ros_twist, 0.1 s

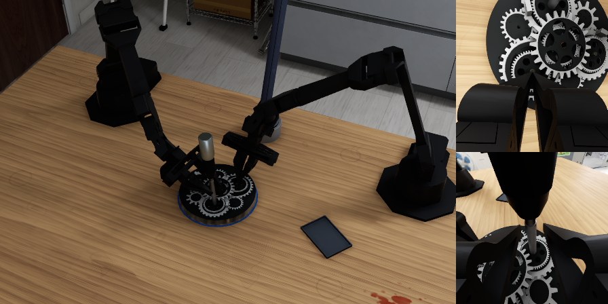R 348 -3 93, 17 88 -44, 98 -21 -3, 30. L 244 28 43, 37 -15 -92, -4 -99 15, 0. Camera 1323 502 1231, -66 -31 -68, -41 91 -1

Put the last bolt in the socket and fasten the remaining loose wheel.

right_twist: {linear: {x: 0.000, y: 0.000, z: 0.000}, angular: {x: 0.00, y: 0.00, z: 0.00}}
right_gripper: {position: 0.030}
left_twist: {linear: {x: 0.000, y: 0.000, z: 0.000}, angular: {x: 0.00, y: 0.00, z: 0.00}}
left_gripper: {position: 0.000}
